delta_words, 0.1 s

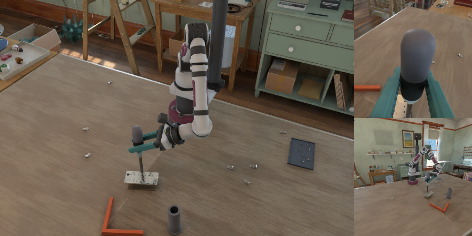R -148 766 724, -89 43 12, 13 0 99, 34. Camera 1718, -1 67 75, 100 1 0

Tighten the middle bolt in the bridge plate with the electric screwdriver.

R down 2 away 1 close 34
